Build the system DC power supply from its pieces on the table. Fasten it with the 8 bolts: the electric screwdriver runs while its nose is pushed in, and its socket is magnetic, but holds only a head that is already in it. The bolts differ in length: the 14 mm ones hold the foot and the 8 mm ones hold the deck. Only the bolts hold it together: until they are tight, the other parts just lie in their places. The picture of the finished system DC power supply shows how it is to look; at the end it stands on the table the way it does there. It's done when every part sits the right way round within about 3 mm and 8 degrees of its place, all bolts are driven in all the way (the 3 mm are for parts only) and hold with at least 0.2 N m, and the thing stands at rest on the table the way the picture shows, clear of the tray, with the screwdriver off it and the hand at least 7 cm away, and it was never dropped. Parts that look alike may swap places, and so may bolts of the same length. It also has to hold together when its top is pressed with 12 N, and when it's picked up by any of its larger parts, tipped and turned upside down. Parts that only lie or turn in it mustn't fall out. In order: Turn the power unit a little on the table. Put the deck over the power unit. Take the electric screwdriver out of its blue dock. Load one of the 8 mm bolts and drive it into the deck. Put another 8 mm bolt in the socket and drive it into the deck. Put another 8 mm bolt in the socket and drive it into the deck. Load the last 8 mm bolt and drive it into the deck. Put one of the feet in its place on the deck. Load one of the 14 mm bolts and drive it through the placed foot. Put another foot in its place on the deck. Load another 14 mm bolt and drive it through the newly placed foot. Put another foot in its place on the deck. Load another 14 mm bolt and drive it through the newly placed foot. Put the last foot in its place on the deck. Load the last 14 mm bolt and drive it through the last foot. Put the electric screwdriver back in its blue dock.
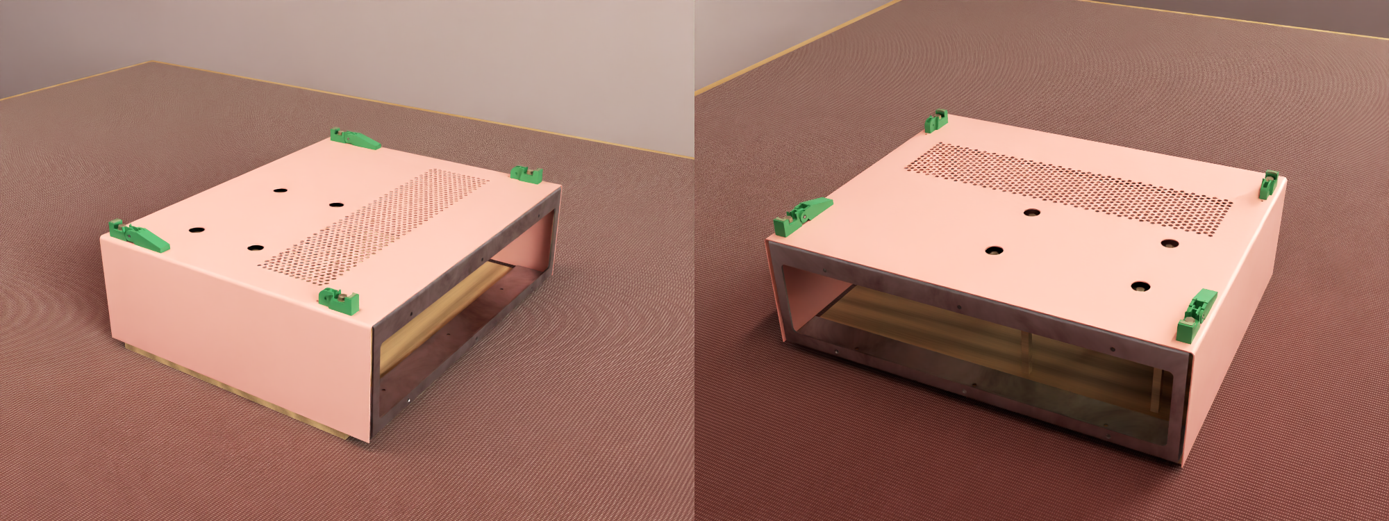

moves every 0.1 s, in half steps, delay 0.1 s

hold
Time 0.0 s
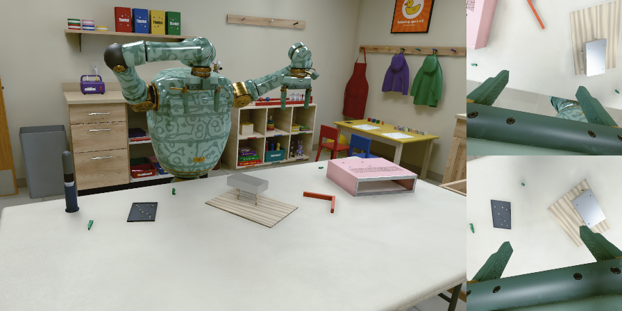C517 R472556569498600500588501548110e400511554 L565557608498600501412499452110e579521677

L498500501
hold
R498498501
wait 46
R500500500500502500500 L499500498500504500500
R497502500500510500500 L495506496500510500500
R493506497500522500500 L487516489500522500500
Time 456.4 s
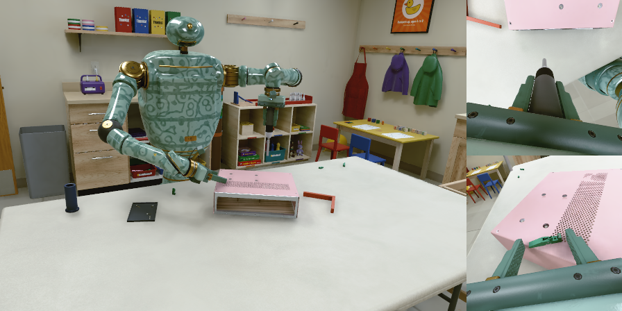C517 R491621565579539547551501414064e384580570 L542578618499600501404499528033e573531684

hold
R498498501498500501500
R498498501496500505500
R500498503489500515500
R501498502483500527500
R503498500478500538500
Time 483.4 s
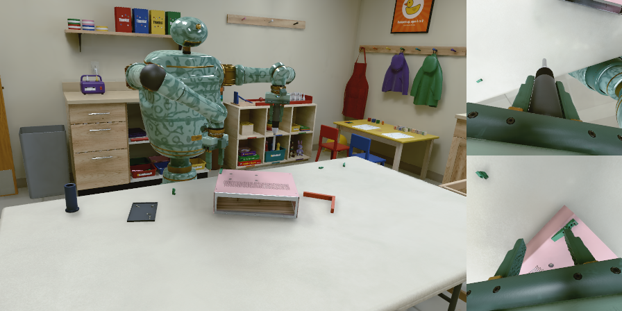C517 R483615584498600500572501570063e427527550 L551578642499600500400499507033e568531713

R474498474500574500500
R474496474500574500496
R474496477500574500500
R474500477500574500494
R474504477500574500500
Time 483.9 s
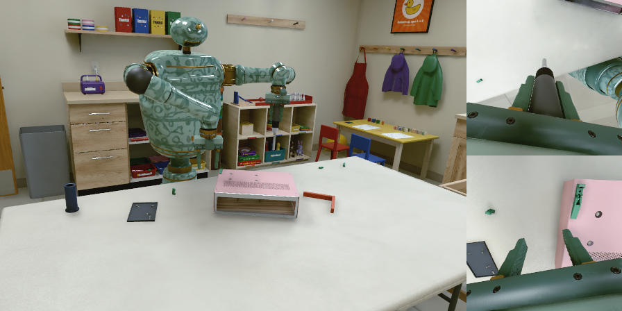C517 R477615577499600501600501508053e416530547 L551578642499600500400499507033e568531713

R472506476499574498495
R472508476500576500500
R472512476500576500495
R472516476500574500500
R471516477498574501495
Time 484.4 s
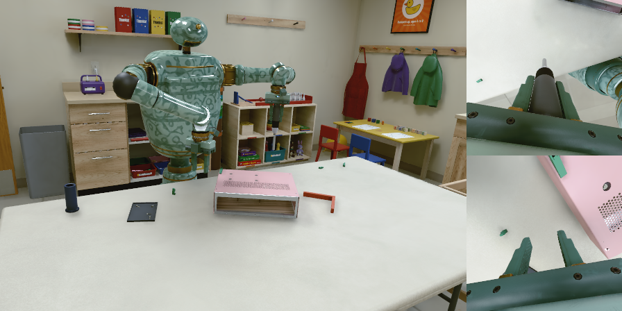C517 R470617570500600502582501443043e406535545 L551578642499600500400499507033e568531713

R471516477498574501500
R472514478499574498495
R472516476499574498500
R472516476500574500495
R471514474500574500500
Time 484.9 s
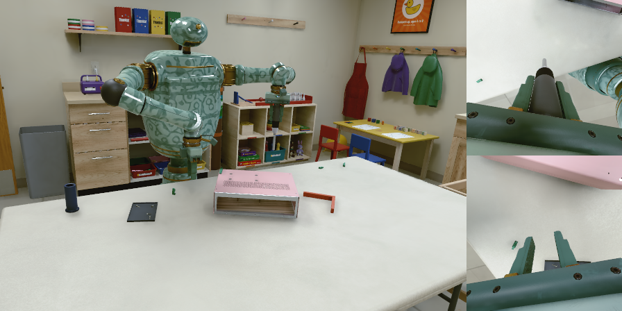C517 R462622563502600501527501404028e396541545 L551578642499600500400499507033e568531713

R470514475500574500495
R470514475500574500500
R471514477500574500494
R475512476497574500500
R475512476498574501495
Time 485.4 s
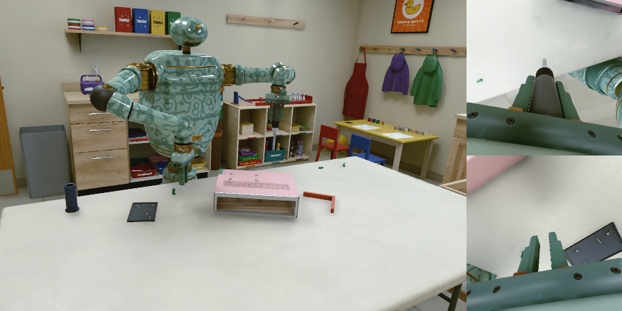C517 R453626556502600501459501409017e386546547 L551578642499600500400499507033e568531713

R474514477500574500500
R472516478500574500500
R474514477500574500500
R474514477500574500497
R475514476499574498506e478506506
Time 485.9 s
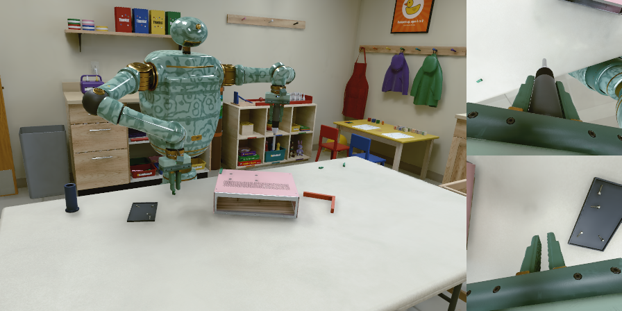C517 R446630550502600499411501455008e379550549 L551578642499600500400499507033e568531713

R474512474499574498500
R472510476500574500500
R470510475500574500500
R471512477500574500500
R472512476500576500500
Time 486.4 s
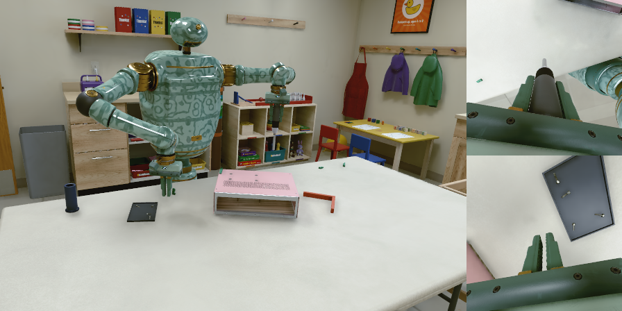C517 R439633544502600498403502522008e372551552 L551578642499600500400499507033e568531713

R476514473500576500500
R477514475498574501500
R475512476498574501500
R475512479500568500500
R478514479500560500500
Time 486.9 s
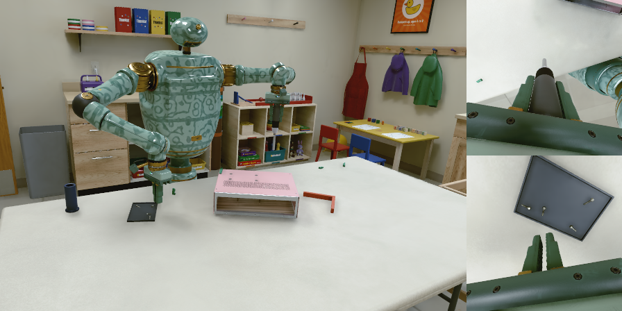C517 R432637538500600498439502579008e368554554 L551578642499600500400499507033e568531713

R481516484500546500500
R487518489500530500500
R494516495500516500500e503500500
R497512500
R500506500
